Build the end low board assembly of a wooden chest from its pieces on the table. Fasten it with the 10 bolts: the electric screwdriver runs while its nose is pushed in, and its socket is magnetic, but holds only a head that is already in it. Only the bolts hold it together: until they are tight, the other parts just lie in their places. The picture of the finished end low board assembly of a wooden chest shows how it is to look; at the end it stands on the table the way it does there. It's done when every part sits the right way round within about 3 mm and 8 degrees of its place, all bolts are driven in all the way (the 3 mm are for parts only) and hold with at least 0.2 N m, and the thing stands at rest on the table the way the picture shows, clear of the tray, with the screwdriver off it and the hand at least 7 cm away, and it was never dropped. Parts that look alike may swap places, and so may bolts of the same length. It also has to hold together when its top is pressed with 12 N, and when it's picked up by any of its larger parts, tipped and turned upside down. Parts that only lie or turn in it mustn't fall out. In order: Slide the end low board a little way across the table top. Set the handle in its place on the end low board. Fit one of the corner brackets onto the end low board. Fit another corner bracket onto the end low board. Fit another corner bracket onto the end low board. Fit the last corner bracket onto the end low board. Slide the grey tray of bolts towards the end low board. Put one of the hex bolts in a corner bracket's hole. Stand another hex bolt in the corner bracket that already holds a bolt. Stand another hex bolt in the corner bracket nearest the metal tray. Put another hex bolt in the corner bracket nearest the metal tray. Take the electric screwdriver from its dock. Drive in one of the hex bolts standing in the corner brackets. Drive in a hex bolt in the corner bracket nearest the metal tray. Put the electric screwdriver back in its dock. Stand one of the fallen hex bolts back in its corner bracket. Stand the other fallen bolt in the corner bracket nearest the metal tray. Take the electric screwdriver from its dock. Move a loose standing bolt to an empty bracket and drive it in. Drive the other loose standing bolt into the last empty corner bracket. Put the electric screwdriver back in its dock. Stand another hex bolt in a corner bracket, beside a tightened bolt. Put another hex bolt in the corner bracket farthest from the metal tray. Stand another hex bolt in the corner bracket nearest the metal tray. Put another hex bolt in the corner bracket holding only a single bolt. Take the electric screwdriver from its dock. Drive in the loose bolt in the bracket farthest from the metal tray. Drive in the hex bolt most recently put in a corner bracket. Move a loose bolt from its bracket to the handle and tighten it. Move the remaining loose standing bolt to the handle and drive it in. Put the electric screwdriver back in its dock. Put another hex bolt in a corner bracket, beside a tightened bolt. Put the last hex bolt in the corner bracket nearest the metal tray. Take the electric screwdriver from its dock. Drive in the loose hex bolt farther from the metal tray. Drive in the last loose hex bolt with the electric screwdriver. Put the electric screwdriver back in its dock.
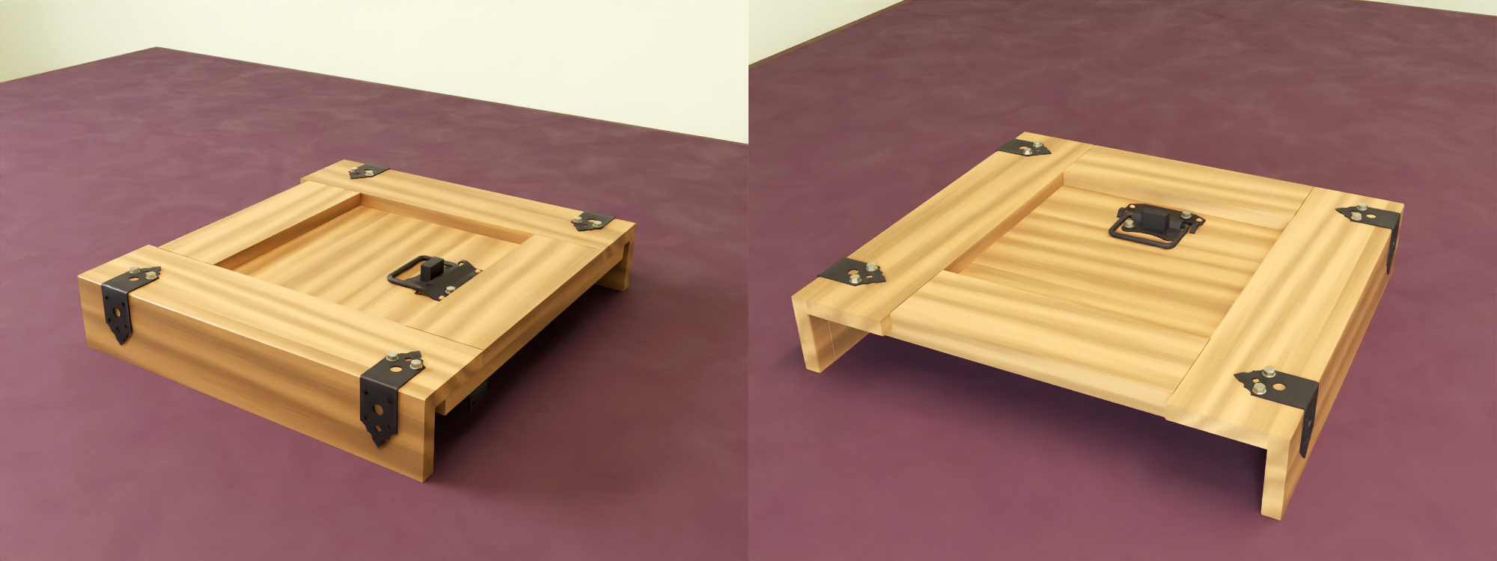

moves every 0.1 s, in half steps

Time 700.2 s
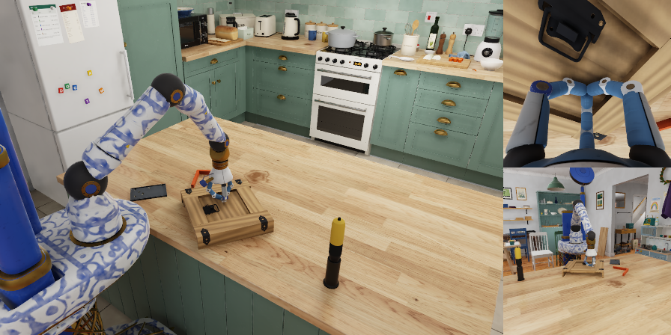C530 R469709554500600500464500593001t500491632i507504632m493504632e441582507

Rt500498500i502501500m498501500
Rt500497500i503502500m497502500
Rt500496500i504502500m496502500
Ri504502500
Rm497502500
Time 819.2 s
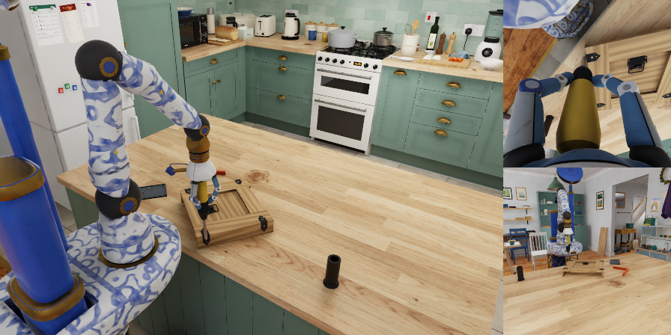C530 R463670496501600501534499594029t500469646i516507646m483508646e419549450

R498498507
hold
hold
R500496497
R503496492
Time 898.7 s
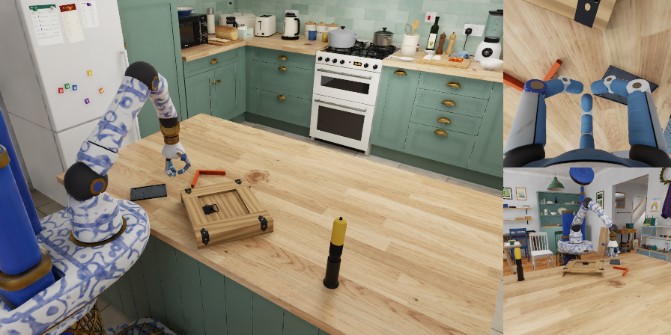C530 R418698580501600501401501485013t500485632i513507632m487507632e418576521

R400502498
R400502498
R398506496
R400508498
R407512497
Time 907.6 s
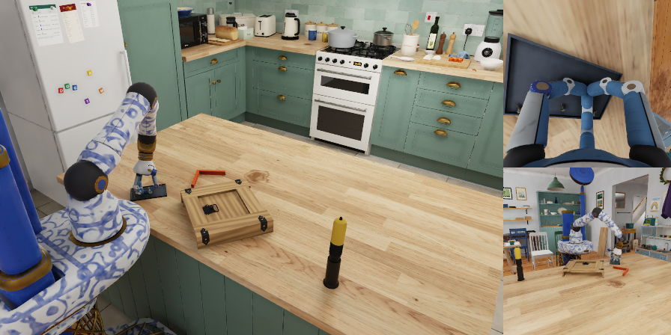C530 R382717572488594469402483487001t500491632i508504632m493504632e411598540

R499486499
R500482497503496500500
R503484494506490500500m504497497
R502492493510480499500i497498498
R500496492514472498500
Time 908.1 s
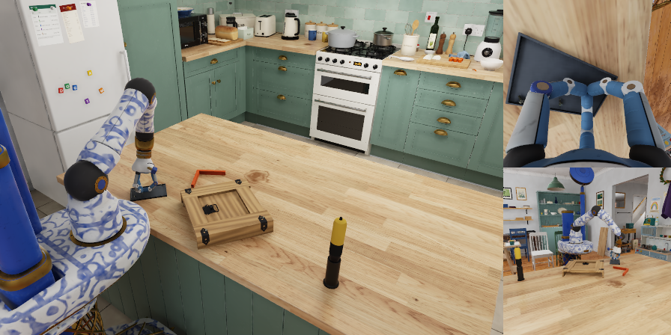C530 R383714571491596473404484476000t500492632i508505632m494503631e411594538

R500498489520464498500
R503498486524458499500
R505498485524456499500
R503498486523458498500
R503500489520462498500
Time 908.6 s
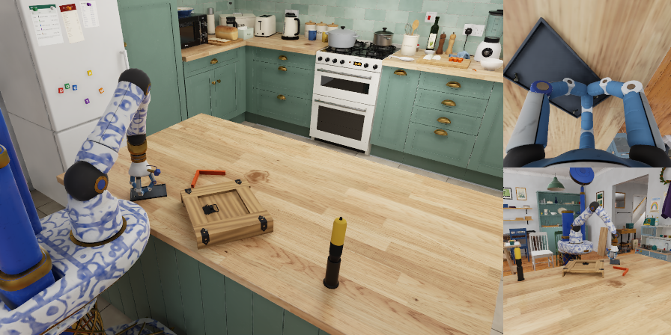C530 R385715567499600492420494440000t500492632i508504632m494503631e410585532

R502500490517468498500
R502500493513476499500
R502502493510484499500
R503508492506492500500
R503510492
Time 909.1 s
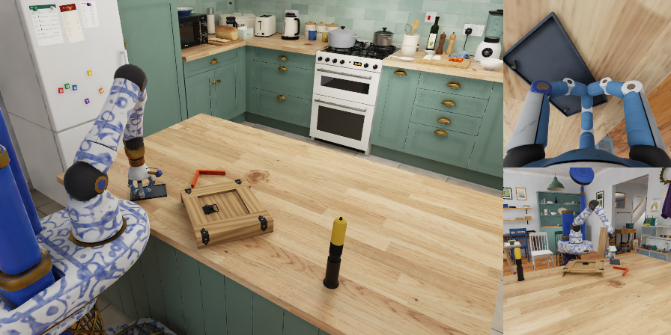C530 R386716565500600501431501427000t500492632i508504632m494503631e408581530

R503508492m503498498
R503504492
R503500492i497498498
R502500493t500503498
R500500494
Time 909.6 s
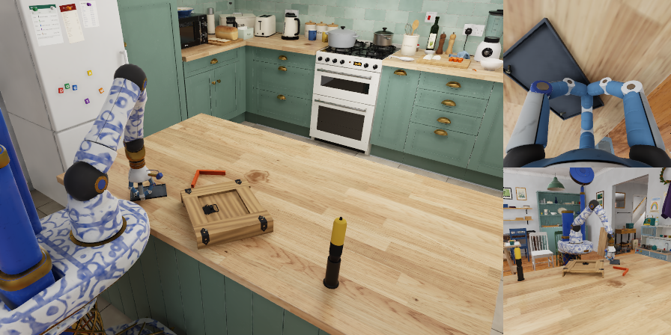C530 R386717564500600501431501427000t500492631i508504632m494503631e408581530

R500496497
R500492503
R501484504
R503474503
R507456499i497497498
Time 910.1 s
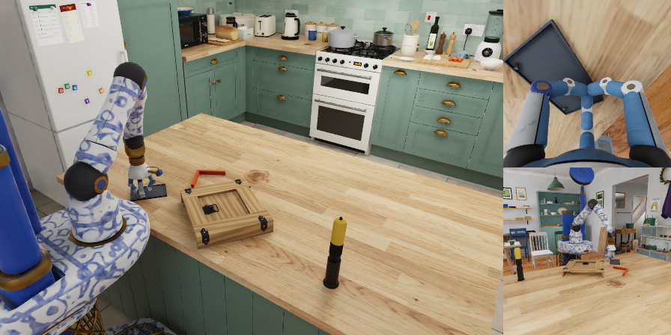C530 R387714564500600501431501427000t500492632i508504632m494503631e408579528

R510434496
R525426488500506500500
R550442478501516499500
R575466472503526497500
R590488465502532496500
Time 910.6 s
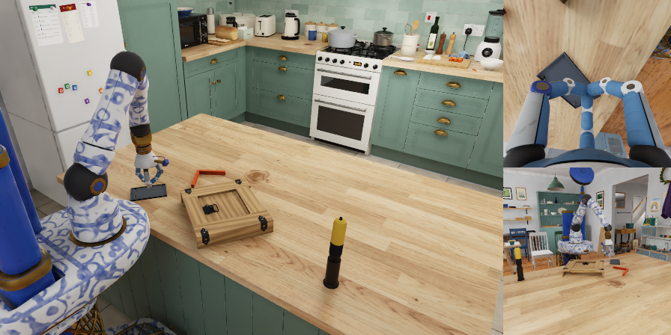C530 R399699559502600503422503438000t500492632i508504632m494503631e413568514

R596500463502534496500
R598500461502534496500
R599498460502534496500
R599500463503534494500
R598502461504534496500
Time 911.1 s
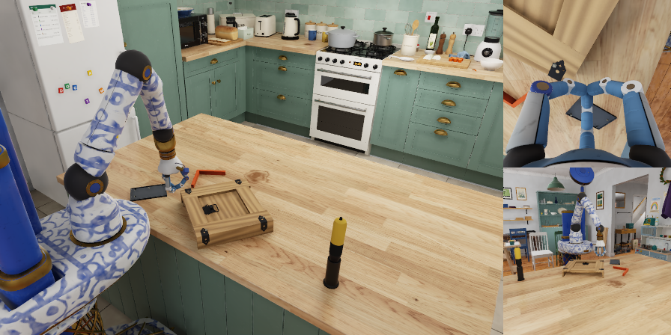C530 R425699550506600504406507466000t500492632i508504632m494503631e419565505

R599502460504534496500
R598500458502536496500
R598500458502536496500
R599500460504534496500
R596500460506534495500m502497498
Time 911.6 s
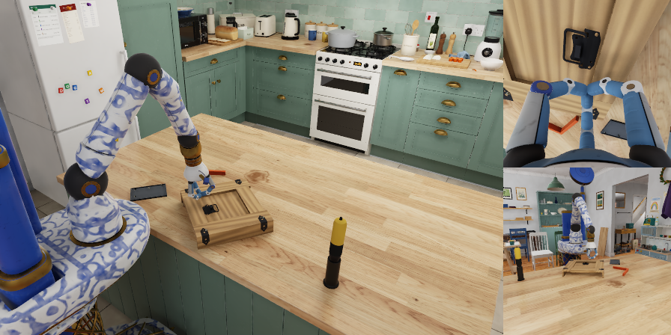C530 R451700540510599505401511498000t500492632i508504632m494503631e428566498

R596502460507534496500
R598504464507534496500
R599504463507534496500m503498498
R595502464506534497500
R595500464506534497500i497498497
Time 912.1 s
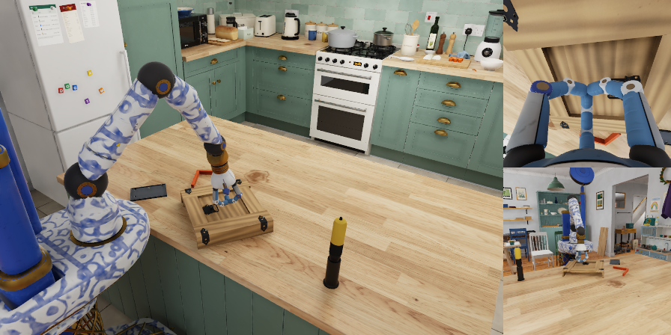C530 R478700532514599507405512530000t500492632i507504632m494503631e438570491

R598502464507534496500
R595504464506532495500
R589502461506532495500
R576500465506528497500
R561498471506522497500
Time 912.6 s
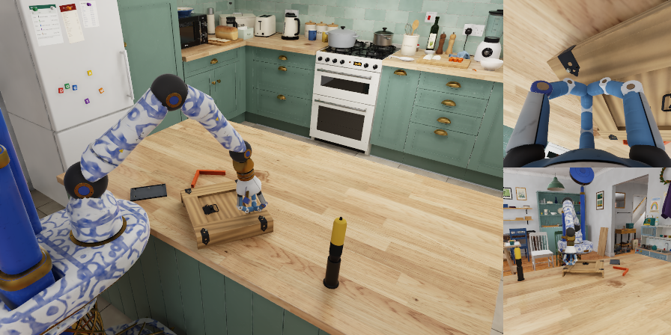C530 R502701523519598508418511556000t500492632i507504632m494503631e447576484

R543498482503516497500
R519500491
hold
hold
hold
hold
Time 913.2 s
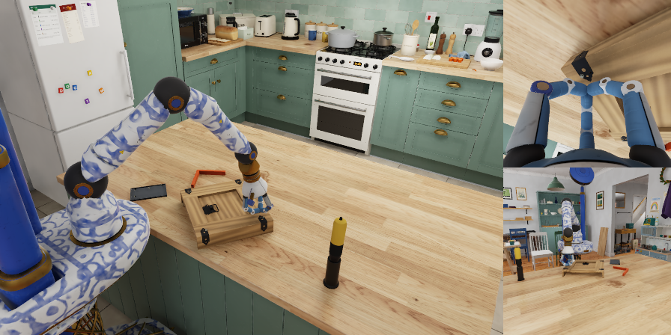C530 R505701521520598507421512560000t500492632i507504632m494503631e449578483

hold
hold
hold
hold
hold
hold
Rm502499499
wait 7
R500500497
R499504490
R499508484
R498508483
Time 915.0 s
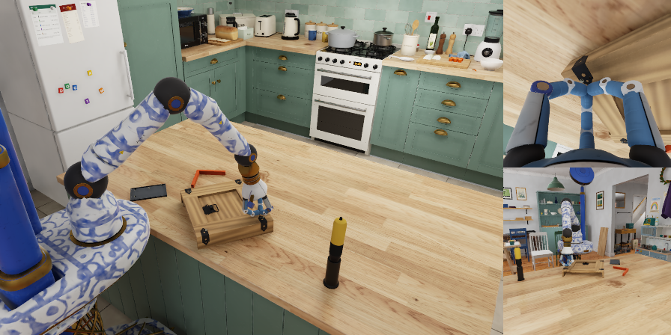C530 R505702519520598507421512560000t500492632i507504632m494503631e449578483

R498508489
R499508496
R499506499
R500502500
hold
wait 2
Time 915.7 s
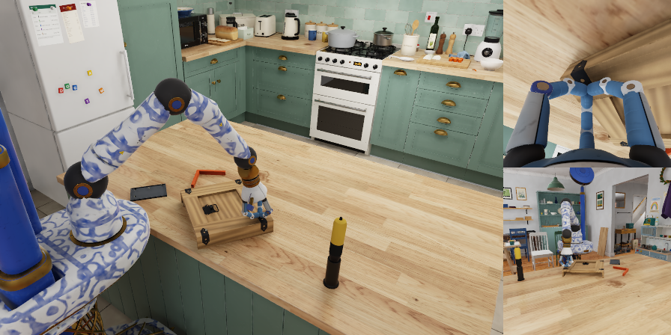C530 R505704518520598507421512560000t500492632i507504632m494503631e449578482

Ri497497497
R500500500
hold
R500502500
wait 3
R500502500
hold
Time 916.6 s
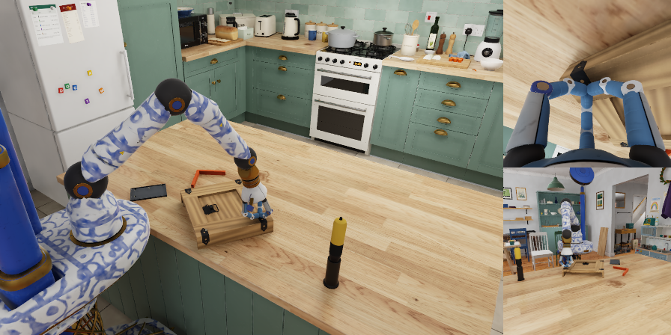C530 R505704518520598507421512560000t500492632i508504632m494503631e450579482

hold
R501502501
hold
hold
hold
hold
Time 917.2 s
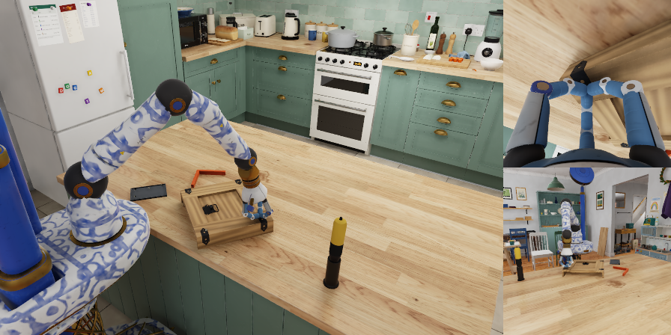C530 R505704518520598507421512560000t500492632i508504632m494503631e450579482

hold
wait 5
R499500499
Ri497498497
R499500499
hold
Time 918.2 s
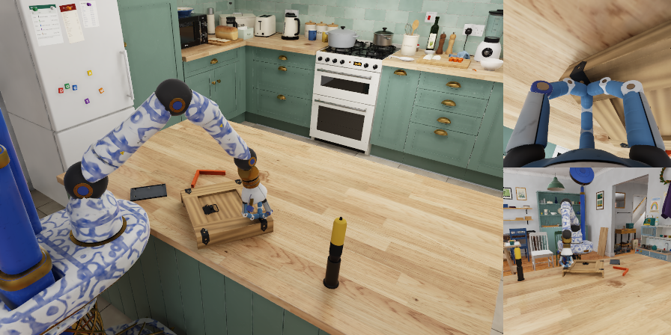C530 R505705518520598507421512560000t500492631i508504632m494503631e450579482

R500502500
hold
hold
R501500501
hold
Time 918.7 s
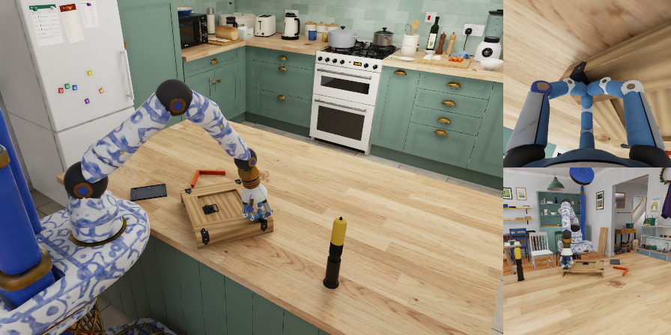C530 R505705518520598507421512560000t500492632i508504632m494503631e450579482

R500502503
R499502501
Rm502500500
hold
R500500500
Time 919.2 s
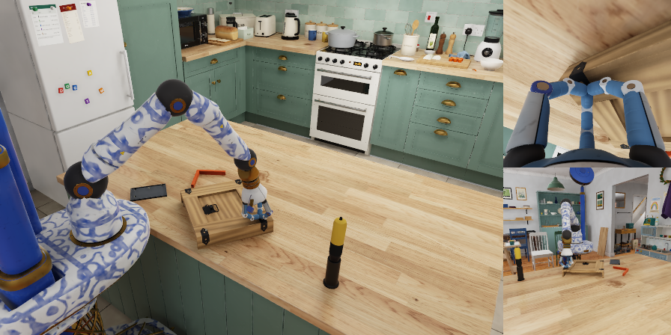C530 R505705518520598507421512560000t500492632i508504632m494503631e450579483

hold
hold
hold
hold
Re505502487
hold
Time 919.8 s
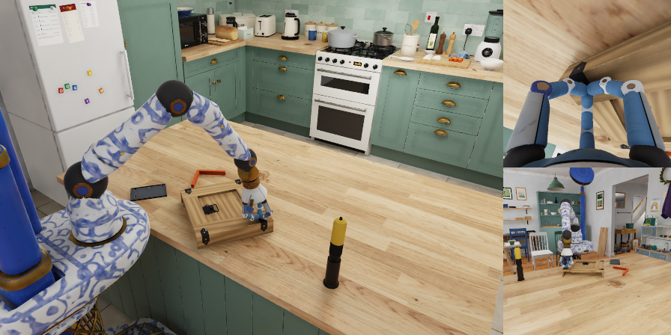C530 R505705518520598507421512560000t500492632i508504632m494503631e450580482

R499500499t500504497i495498497m502499499
R497500500
R499502499
R499502499
hold
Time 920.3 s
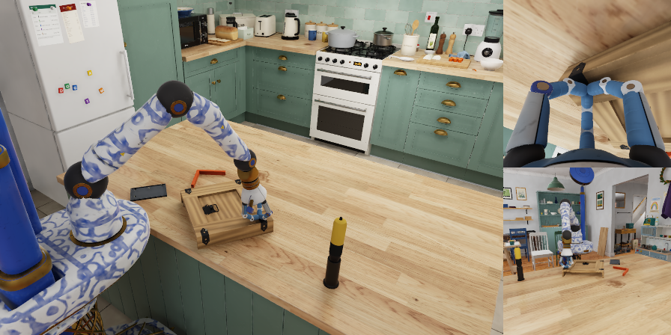C530 R505706518520598507421512560000t500492632i508504632m494503631e451580481

R500500500
hold
R501502501
R500500503
hold
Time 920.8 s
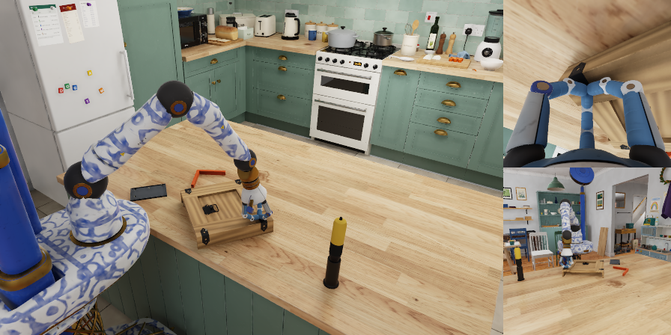C530 R505706518520598507421512560000t500492632i508504632m494503631e451580481

R499502501
R497500500
Rm502499500
hold
R500502500
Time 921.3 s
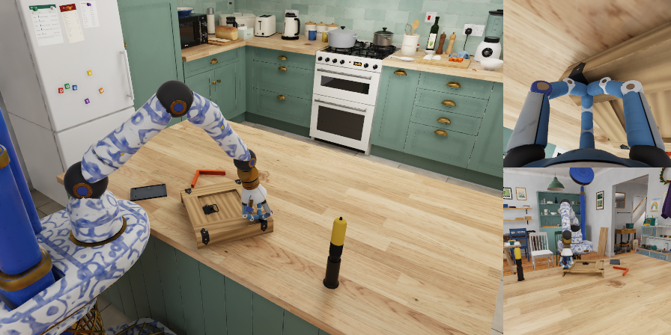C530 R505706518520598507421512560000t500492632i508504632m494503632e451580481

hold
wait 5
Rt500503498i497499498m501499500
Rt500501500i499500500
Rt500499500i501500500m499500500
Rt500498500i502501500m498501500
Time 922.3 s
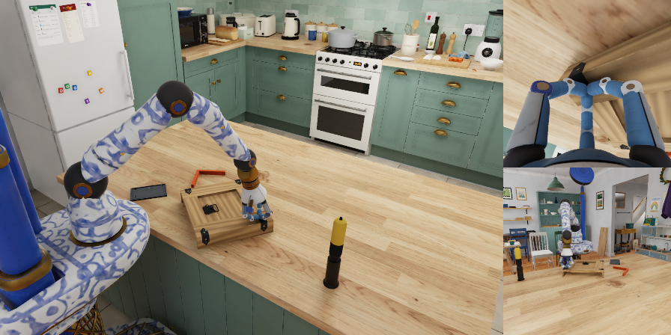C530 R505706518520598507421512560000t500492632i508504633m494503632e451580481

Rt500497500
Rt500497500i503502500m497502500
Rt500496500i504502500m496502500
Rt500497500i503502500m496503500
Rm497502501
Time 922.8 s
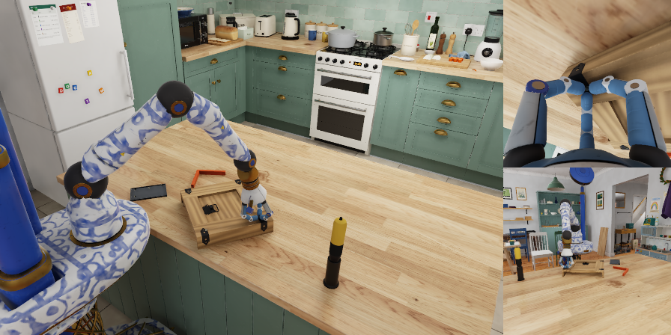C530 R505706518520598507421512560009t500487632i512506632m490505631e451580481

hold
hold
hold
R500498500
R500492500
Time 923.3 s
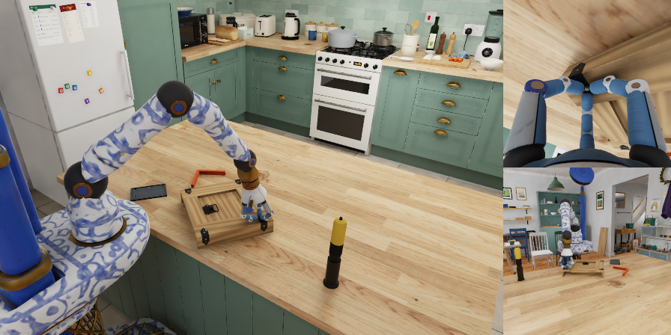C530 R505706518520598507421512560011t500486632i512506632m488507632e451580481

R500486500
R500482503500500503500t500500501
R503482509497500508500i500501500m499501500
R505484517492500518500e519520494
R506488524492500524500
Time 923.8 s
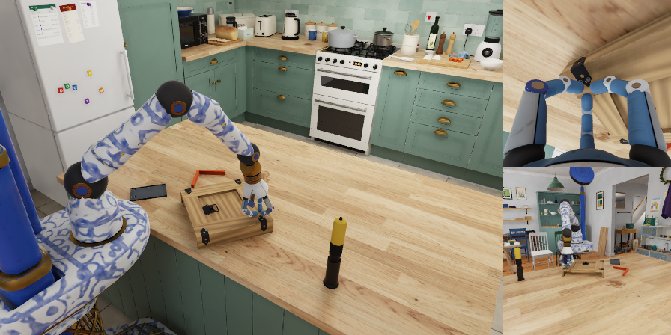C530 R505701520514599505420508560012t500486633i512507632m488507632e452580480

R505488523491500522500
R502490517492498518500
Rt500499500
R500500503500500503500
hold
